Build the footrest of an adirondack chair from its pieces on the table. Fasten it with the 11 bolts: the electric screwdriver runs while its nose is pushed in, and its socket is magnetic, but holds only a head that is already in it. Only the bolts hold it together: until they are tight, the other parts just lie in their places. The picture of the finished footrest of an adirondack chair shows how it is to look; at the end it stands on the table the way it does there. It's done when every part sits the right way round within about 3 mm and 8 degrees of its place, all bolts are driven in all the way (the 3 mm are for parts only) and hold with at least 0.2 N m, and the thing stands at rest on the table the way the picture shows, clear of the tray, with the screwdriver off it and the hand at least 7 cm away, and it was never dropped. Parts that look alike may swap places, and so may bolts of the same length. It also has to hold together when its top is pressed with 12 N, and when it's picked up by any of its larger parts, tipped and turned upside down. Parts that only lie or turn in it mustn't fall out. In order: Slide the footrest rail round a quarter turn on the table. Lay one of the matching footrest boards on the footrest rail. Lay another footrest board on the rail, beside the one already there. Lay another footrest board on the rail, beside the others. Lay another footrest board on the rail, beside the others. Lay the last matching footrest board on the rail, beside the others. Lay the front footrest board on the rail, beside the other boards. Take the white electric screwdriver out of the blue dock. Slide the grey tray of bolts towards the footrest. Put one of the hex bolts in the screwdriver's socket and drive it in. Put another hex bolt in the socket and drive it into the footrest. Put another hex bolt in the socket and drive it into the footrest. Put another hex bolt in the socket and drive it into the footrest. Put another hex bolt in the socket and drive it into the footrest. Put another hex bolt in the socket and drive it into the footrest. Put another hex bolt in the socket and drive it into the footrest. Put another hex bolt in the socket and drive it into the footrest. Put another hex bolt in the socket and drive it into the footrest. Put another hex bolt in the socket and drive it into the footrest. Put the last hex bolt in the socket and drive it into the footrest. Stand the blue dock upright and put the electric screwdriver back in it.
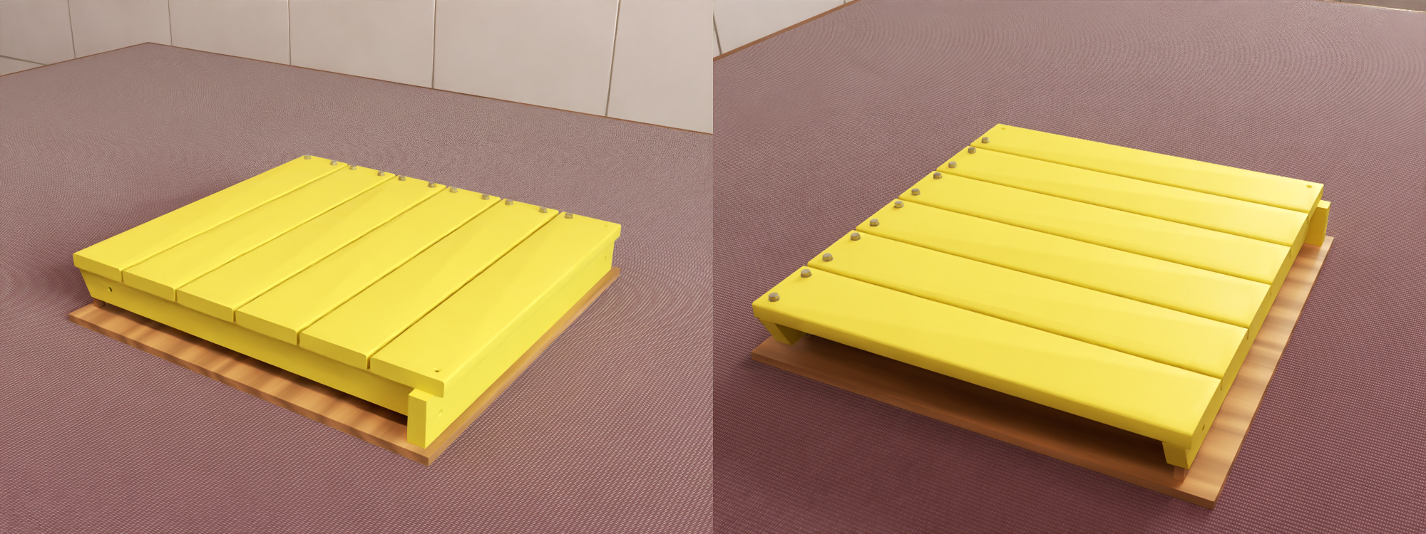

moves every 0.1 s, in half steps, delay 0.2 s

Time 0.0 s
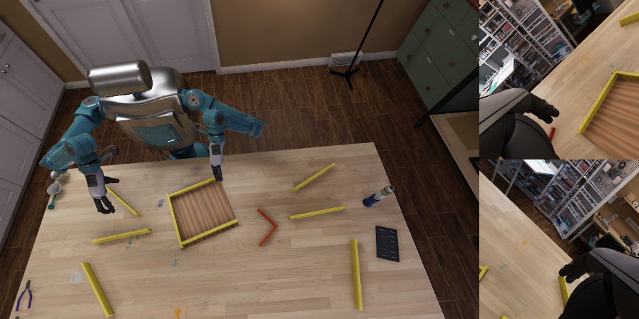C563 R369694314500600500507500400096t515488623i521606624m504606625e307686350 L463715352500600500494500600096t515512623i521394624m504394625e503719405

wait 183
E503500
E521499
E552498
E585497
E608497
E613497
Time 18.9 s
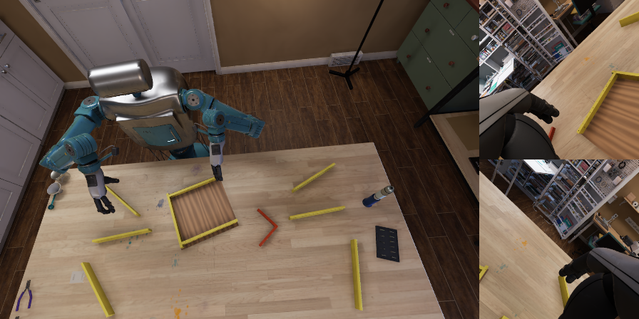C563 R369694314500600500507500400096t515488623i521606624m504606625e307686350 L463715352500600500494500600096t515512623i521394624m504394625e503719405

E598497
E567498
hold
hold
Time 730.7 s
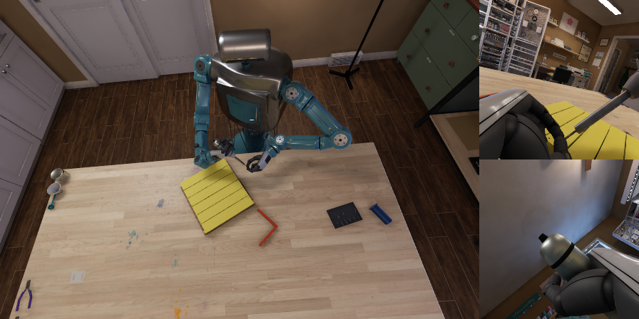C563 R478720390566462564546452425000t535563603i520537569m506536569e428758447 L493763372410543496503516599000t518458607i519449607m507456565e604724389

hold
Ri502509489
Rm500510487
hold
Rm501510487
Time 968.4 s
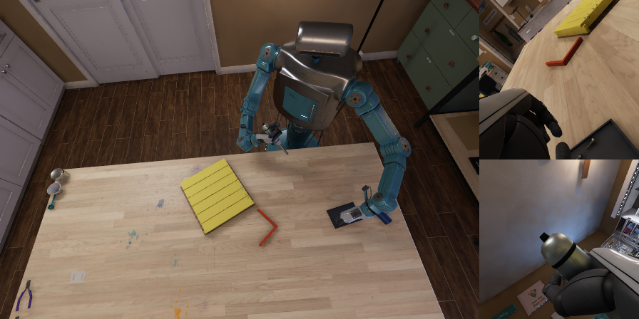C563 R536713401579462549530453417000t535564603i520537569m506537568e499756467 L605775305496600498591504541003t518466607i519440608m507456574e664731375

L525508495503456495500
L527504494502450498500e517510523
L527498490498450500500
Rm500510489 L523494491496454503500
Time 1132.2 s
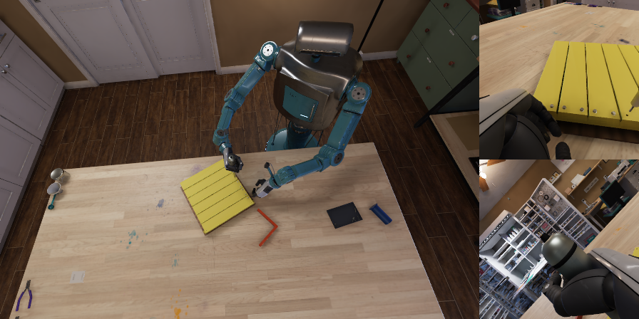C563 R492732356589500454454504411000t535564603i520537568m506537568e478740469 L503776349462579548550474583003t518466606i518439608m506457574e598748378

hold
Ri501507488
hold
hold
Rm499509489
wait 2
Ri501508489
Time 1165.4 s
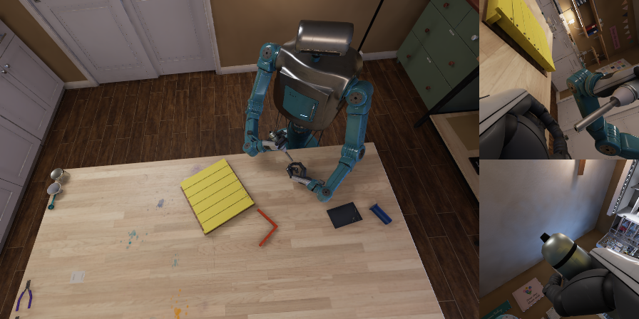C563 R544724397580463548530455416000t535564603i520537568m506537567e506757465 L555765379484481597595469509000t517459606i519446607m507455563e632760389

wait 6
Ri502508489
hold
hold
Rm499510490
hold
hold
hold
hold
hold
Rm501509490
hold
hold
hold
hold
Ri501508490
hold
hold
hold
hold
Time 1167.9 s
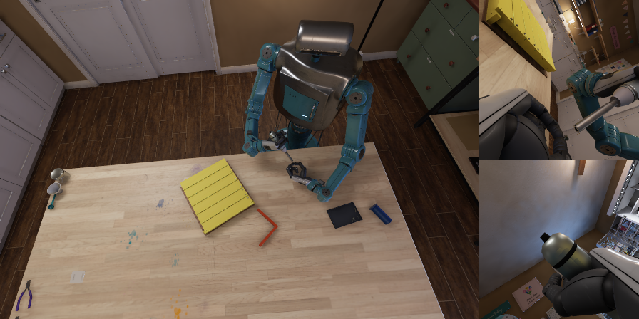C563 R544724397580463548530455416000t535564603i520537568m505537567e506757465 L555765379484481597595469509000t517459606i519446607m507455563e632760389

hold
hold
Rm499510490
hold
hold
hold
Ri501508489
hold
Rm501510490
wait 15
Rm500510491
hold
hold
hold
hold
Rm500509490
hold
hold
hold
hold
hold
Ri502508489
R496492503
R493484506
R486474509
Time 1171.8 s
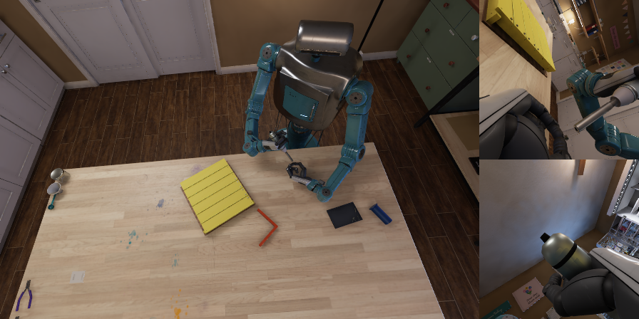C563 R544724397580463548530455416000t535564603i520537568m505537567e506757465 L555765379484481597595469509000t517459606i519446607m507455563e632760389

R480466512500498500500
R476462513
R476462513
R480468512
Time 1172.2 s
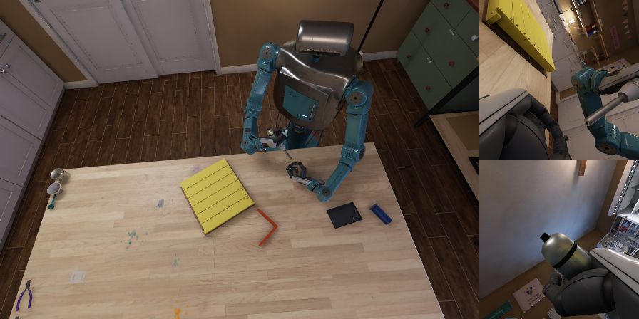C563 R540718399579463548530455416000t535564603i520537568m505537567e503757467 L555765379484481597595469509000t517459606i519446607m507455563e632760389

R486476509
R493486504
Ri501508489
hold
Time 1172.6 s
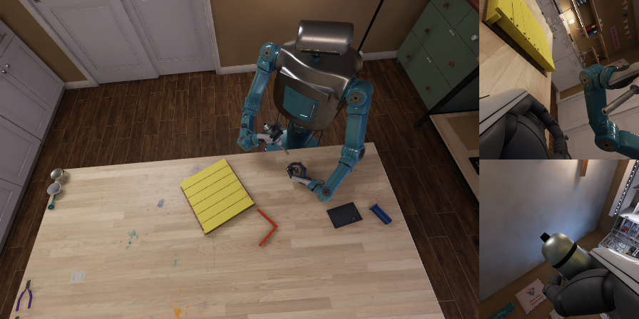C563 R537712402579463548530455416000t535564603i520537568m505537567e500756468 L555765379484481597595469509000t517459606i519446607m507455563e632760389

hold
hold
Rm500509489
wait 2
L500502500498500500500
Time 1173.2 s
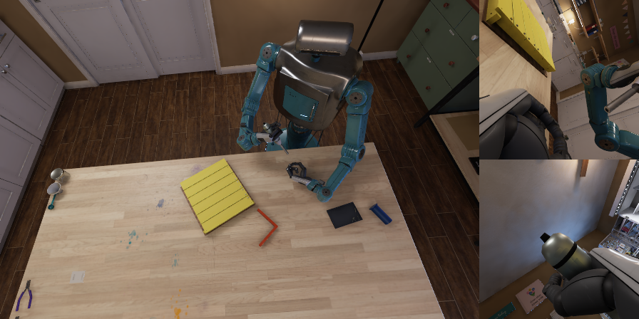C563 R536712402579463548530455416000t535564603i520537568m505537567e500756468 L555765379484481597595469509000t517459606i519446607m507455563e632760389

L500510490489496498500
L499526467471492496500
L504542440443488491500e519472463
Rm500509490 L511550418418490487500
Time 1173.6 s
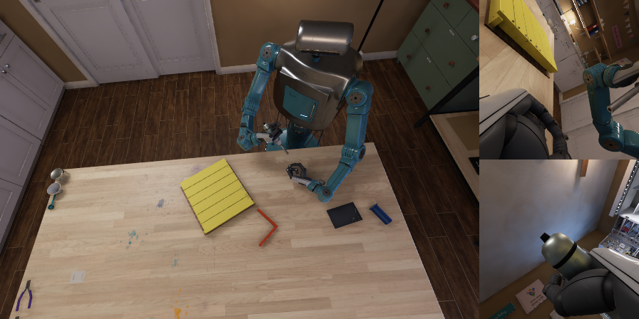C563 R536712402579463548530455416000t535564603i520537568m505537567e500756468 L555768376482491598594469515000t518459606i519446607m507455563e632759387

L521544404398494482500
L527532396388500481500e548450457
L534520391381504480500
L542508379382510482500t500496498
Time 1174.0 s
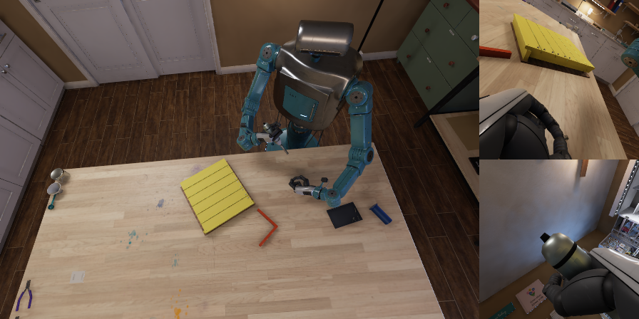C563 R536712402579463548530455416000t535564603i520537568m505537567e500756468 L559780356480557580590477538000t518459606i519447607m507455563e639750378

Rm500510490 L549488361387514485500e546452476
L553472360404516489500
Ri501508490 L546464386434516495500
L531470424463510498500
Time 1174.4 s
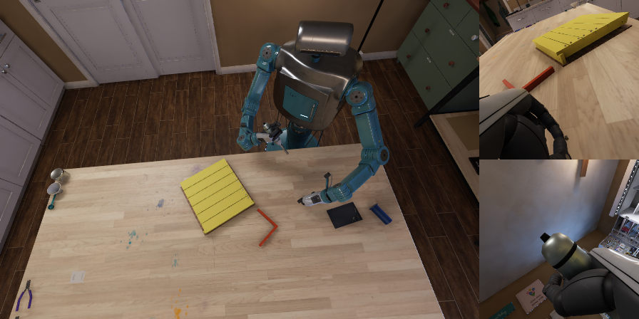C563 R536712402579463548530455416000t535564603i520537568m505537567e500756468 L569780326494599516592500539000t517459606i519447607m507455563e649740372

L517482462482504500500
L505494487
hold
Rm500510491
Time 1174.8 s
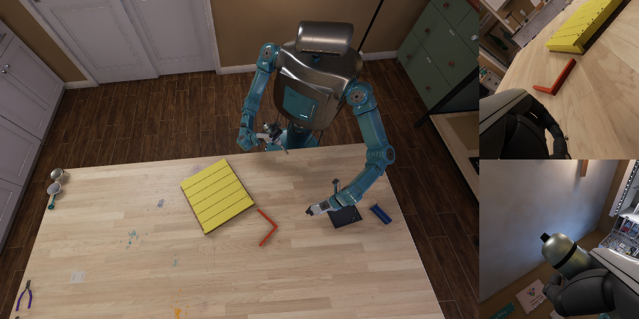C563 R536712402579463548530455416000t535564603i520537568m505537567e500756468 L573776315495600498594506534000t517459606i519447607m507455563e650738371

hold
L500500502
hold
Li501503498
Rm500509490
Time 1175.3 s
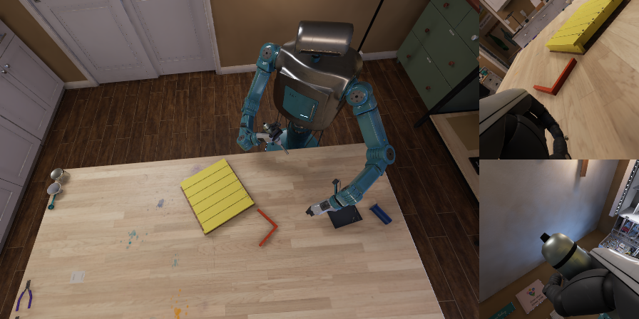C563 R536712402579463548530455416000t535564603i520538568m505537568e500756468 L573776315495600498594506534000t517459606i519447607m507455563e650738371

hold
L498506500
L496512501
L495520503
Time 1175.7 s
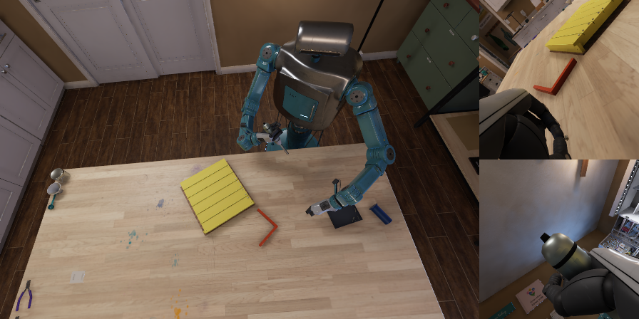C563 R536712402579463548530455416000t535564603i520538568m505537567e500756468 L573776315495600498594506534000t517459606i519447607m507455563e650738371

L493528506
L491534506500500498500t501496498
L491538506
L493534504
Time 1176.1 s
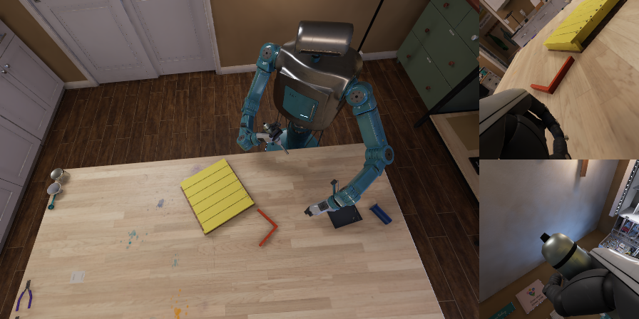C563 R536712402579463548530455416000t535564603i520538568m505537567e500756468 L572782316495600498594505534000t517459606i520447607m507455563e649740372

L495528505
L498518502
L500510500
L500504500
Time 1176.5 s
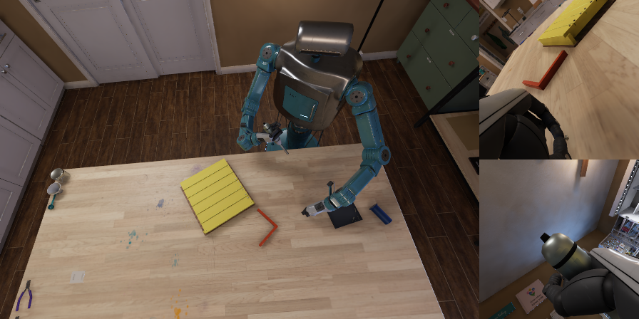C563 R536712401579463548530455416000t535564603i520538568m505537567e500756468 L571787316495600498594505534000t517459606i520447607m507455563e647742373

hold
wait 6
Ri502507489 L500502500
Rm501509489 L500504500
L500508500
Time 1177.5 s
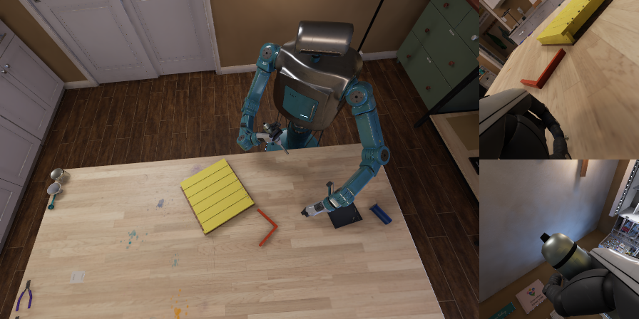C563 R536712402579463548530455416000t535564603i520538568m505537567e500756468 L571788316495600498594505534000t517459606i520447607m507455563e647742373

L500510500
L500512500
L500512500
Rm500509490 L500510500
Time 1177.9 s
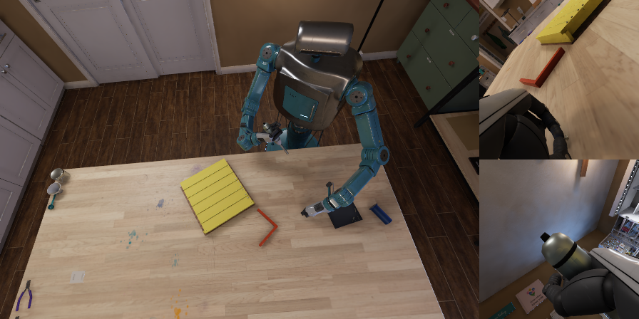C563 R536712402579463548530455416000t535564603i520537568m506537567e500756468 L571790316495600498594505534000t518459606i520447607m507455563e647743373

Ri501508489 L500510500502502502500
L500500500500500500500t501497498i500502499
Lm500500502
Rm499510490 Lt501496498i500503499
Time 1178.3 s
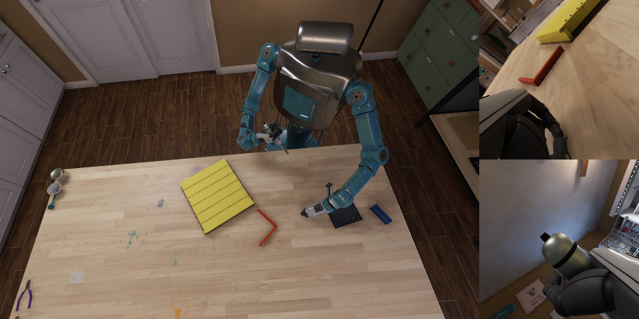C563 R536712402579463548530455416000t535564603i520537568m506537567e500756468 L571791316494600499594506534000t518459605i520446607m507455563e646743374

Lm500500501
Lm500500499
hold
Ri501508490
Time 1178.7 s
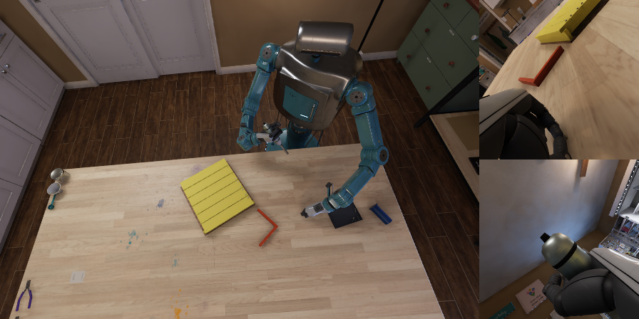C563 R536712402579463548530455416000t535564603i520537568m505537567e500756468 L570791316495600498594505534000t518459605i519446607m507455564e647743374

hold
hold
Rm501510490
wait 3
Lt501497498
L500500500502502500500t500499499i500501499
L500498500t500501500i500499500
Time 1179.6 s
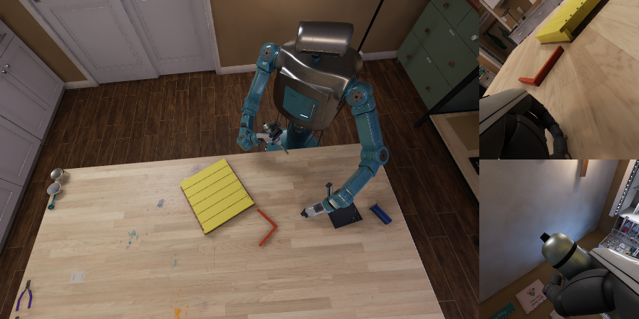C563 R536712402579463548530455416000t535564603i520537568m506537567e500756468 L571791316495600498594505534000t518459605i519446607m507455563e647743374

L500494500
L500490500t500502500i500498500
Rm500510491 L500486500t500506500i499495500m500501504
L502486500t500506501m500501507
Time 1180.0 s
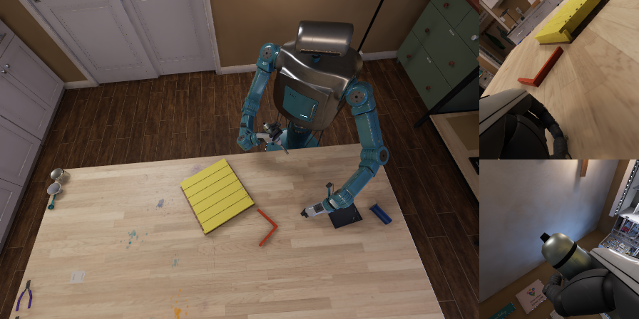C563 R536712402579463548530455416000t535564603i520537568m506537567e500756468 L571790316495600499594505533000t518460605i519445607m507455563e646743373

L504480497i499496501m500501507
L505474497m499500506
L507464496m499501503
Rm500509490 L509460496m500500502
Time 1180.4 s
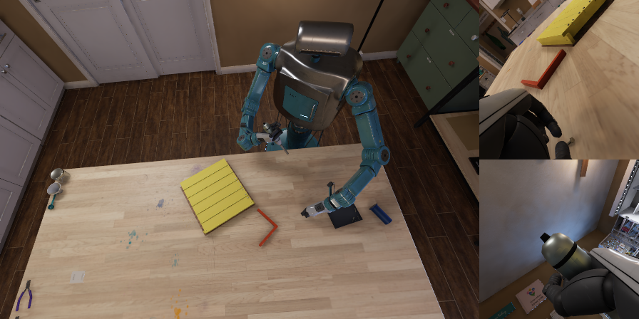C563 R536712401579463548530455416000t535564603i520538568m506537568e500756468 L571786316495600499594505533002t518466606i518440608m507457571e648741372

L509462496500500502500m500499502
L507468496
L505476497
L504484497
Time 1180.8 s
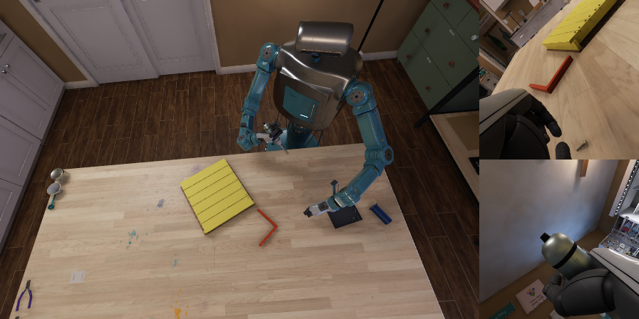C563 R536712402579463548530455416000t535564603i520538568m506537567e500756468 L573778315495600498594506533003t518466606i518439608m506456574e650738371

L502492500
hold
hold
hold
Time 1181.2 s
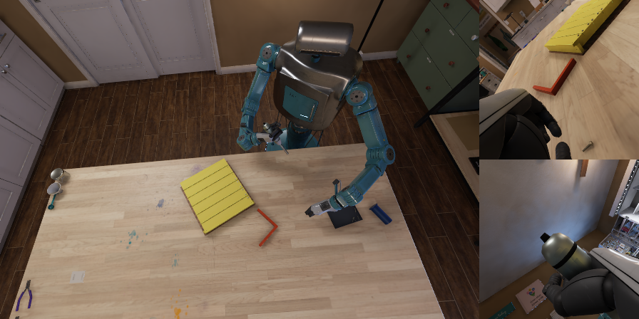C563 R536712402579463548530455416000t535564603i520538568m506537567e500756468 L574776315494600499594506533003t518466606i518439608m506456574e650738371

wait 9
Rm499509489
hold
Ri501508489
Rm500509490
hold
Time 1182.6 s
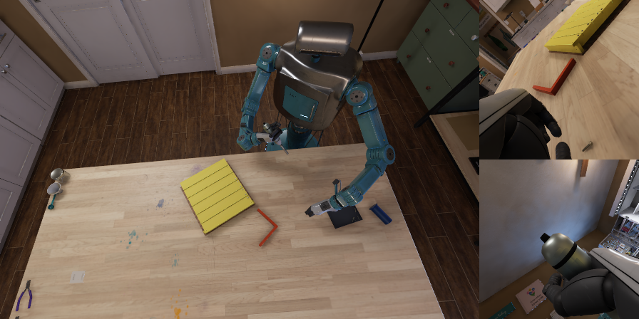C563 R536712402579463548530455416000t535564603i520537568m505537567e500756468 L573776315494600499594506533003t518466606i518439608m506456574e650738371

hold
hold
Rm501509490
hold
hold
hold
hold
hold
Ri502508489
hold
hold
Rm500510490
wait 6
Ri501508489m500510491
hold
hold
hold
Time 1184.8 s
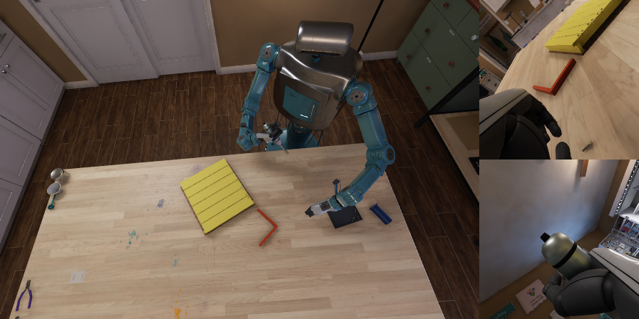C563 R536712402579463548530455416000t535564603i520537568m506537567e500756468 L574776315494600499594506533003t518466606i518439608m506456574e650738371

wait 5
Rm499509490
hold
hold
Rm500509490
hold
hold
hold
hold
Rm501509490
hold
Ri501508490
hold
hold
hold
L498504500500502500500
L496510501500506500500
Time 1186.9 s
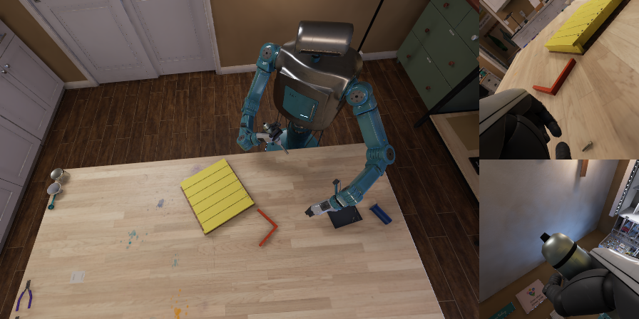C563 R536712402579463548530455416000t535564603i520538568m506537567e500756468 L574776315494600499594506533003t518466606i518439608m506456574e650738371

L492522502500510500500
Rm500509490 L490532502500514500500
L490540502498516500500
L492540500498516498500
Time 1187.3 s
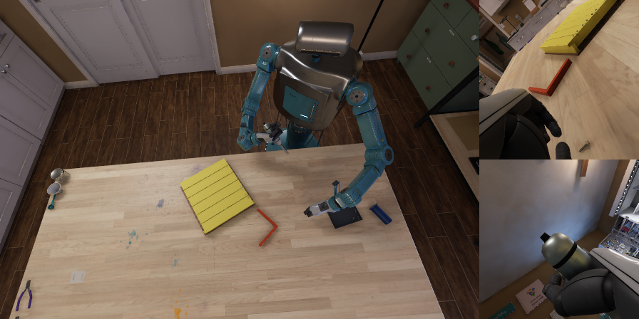C563 R536712402579463548530455416000t535564603i520538568m506537567e500756468 L572780315494600499596506527003t518466606i518439608m506456574e648739371

L494536501500510498500
L498526500500504500500
L500518500
L502512500
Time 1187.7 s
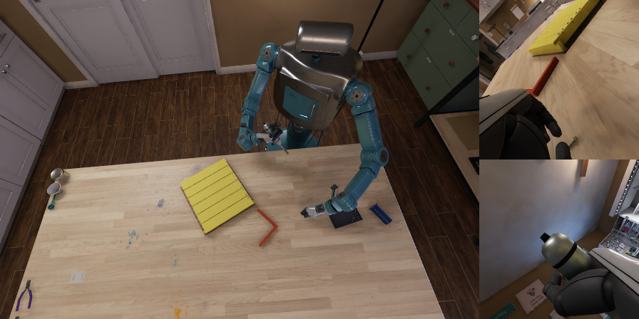C563 R536712401579463548530455416000t535564603i520538568m506537567e500756468 L571788315495600499598505519003t518466606i518439608m506456574e644741371

hold
L500502500
Ri501508489
hold
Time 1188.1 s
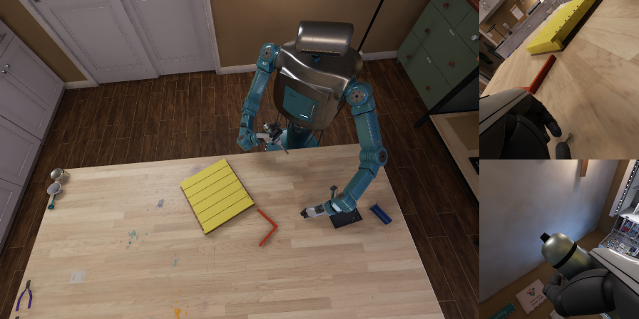C563 R536712402579463548530455416000t535564603i520538568m506537567e500756468 L571789315495600499598505519003t518466606i518439608m506456574e644742371

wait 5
L500502500
L500506500
L500510500500502500500
Rm499509490 L500512500
L500510500
L500510500
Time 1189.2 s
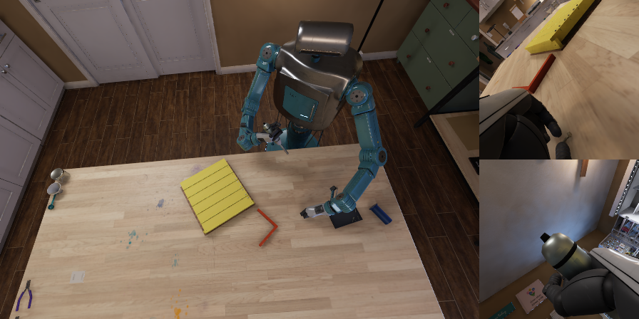C563 R536712401579463548530455416000t535564603i520538568m505537567e500756468 L571791315495600499598505519003t518466606i518439608m506456574e643742371

Rm500509490 L500514502
L500500500
hold
hold
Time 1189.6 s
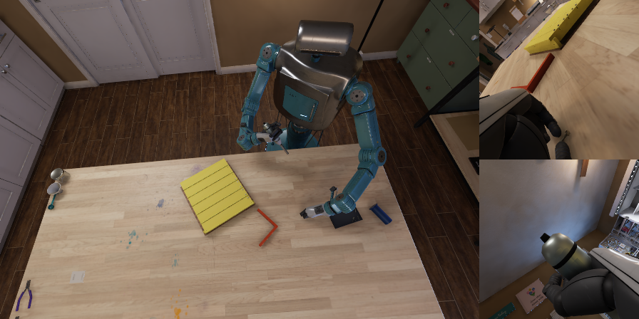C563 R537712402579463548530455416000t535564603i520538568m505537567e500756468 L571791315494600498598506519003t518466606i518440608m506456574e643742372

Rm501509490
Ri502508489
Lt500501501
hold
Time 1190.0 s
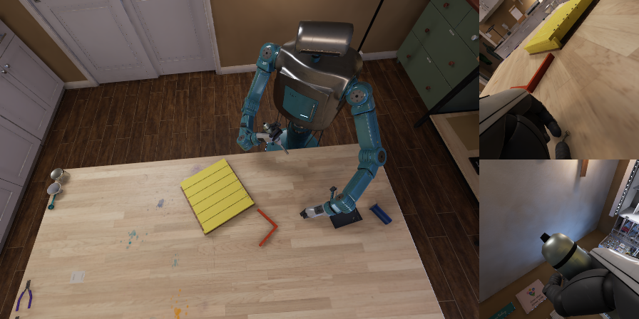C563 R536712402579463548530455416000t535564603i520537568m506537567e500756468 L571791315495600499598505519003t518466606i518439608m506456574e643742371

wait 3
L500502502t500497500i501504500
Lt500499499i500502499
Lt501497498i501504498m500500497
Lt501496498i501504498
L498502500m500500497
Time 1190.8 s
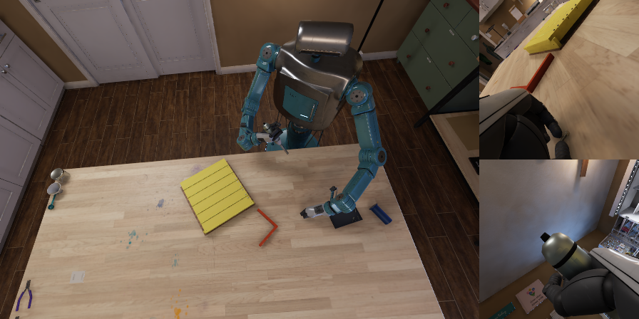C563 R536712402579463548530455416000t535564603i520537568m506537567e500756468 L571791315495600499598505519000t518464605i519442607m506456573e643742372

Ri501508489 L500504500i500502499m500500497
L500504500t500498500i500502500m500500497
L500506500m500500497
Rm499509490 L500508500t500498500m500500497
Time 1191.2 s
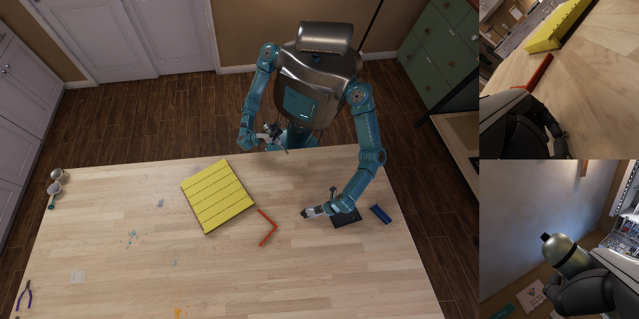C563 R536712402579463548530455416000t535564603i520537568m506537567e500756468 L571792315495600499598506519000t518461604i519446606m506456569e643743372

Lm500500497
Lt500499501m500500497
Lt500500501i500500501
Lt499501501i499499501m500500501
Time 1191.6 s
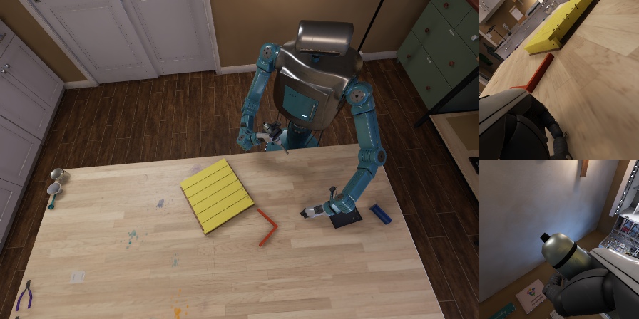C563 R536712402579463548530455416000t535564603i520537568m505537567e500756468 L571792315494600498598506519000t518460604i519446606m506456566e643743372

Lm500500503
Rm501509490 L502506500t500499500i500500501m500500503
Lt500498500i500502500m500500501
Lm500499498
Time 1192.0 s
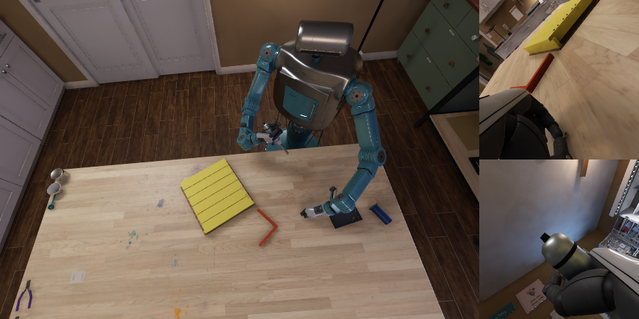C563 R536712402579463548530455416000t535564603i520537568m505537567e500756468 L571792315494600499598506519000t518460604i519446606m506456567e643743372

L502508500t500497499m500500497
Lm500500497
Lm500499498
hold
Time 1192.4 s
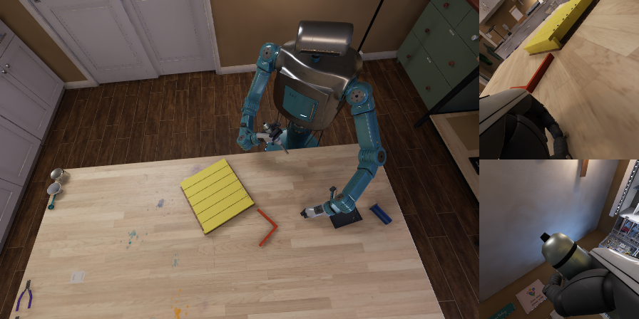C563 R536712402579463548530455416000t535564603i520537568m506537567e500756468 L571792315494600499598506518000t518460605i519446606m506456565e643743372

hold
hold
Rm500509490
hold
hold
Lm500500499
Le489512508
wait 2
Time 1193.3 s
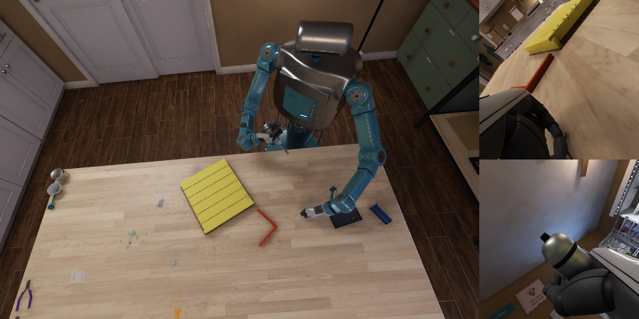C563 R536712402579463548530455416000t535564603i520537568m506537567e500756468 L571792315494600499598506518000t518460605i519446606m506455563e642743372

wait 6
Ri501508490
L502504500
R502502498 L502500502
R504504497 L502494500i501503499
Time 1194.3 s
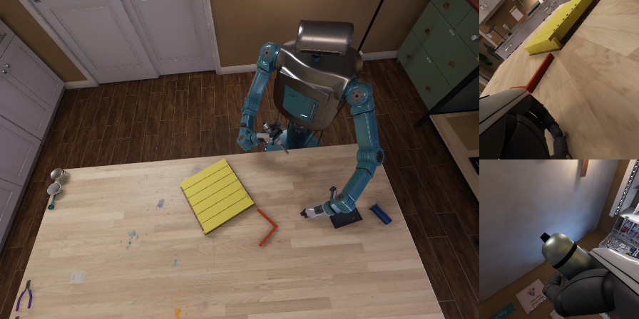C563 R536712402579463548530455416000t535564603i520538568m506537567e500756468 L571792315494600499598506519000t518460605i519446606m506455562e642744373

R505506497 L502486500
R507508496m499509490 L500472500t500498500i500502499m500500501
R509512496 L500462502502500500500i500502499m500501502
R509514496 L498454509510500500500t500497499i500503499
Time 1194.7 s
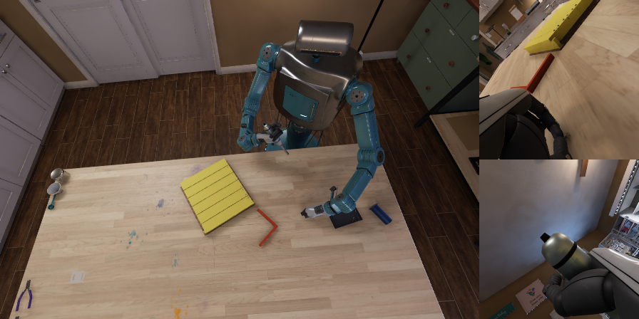C563 R537713401579463548530455416000t535564603i520538568m505537567e501756467 L571790315495600499598505519000t518460605i520447607m506455562e643743372

R509514496m500509490 L494452520518500500500m500500501
R509512496 L490456533529498500500i501504498m500499499
R509510496 L487464544539496500500t501496499
R507508496i501508489 L483474555549496500500
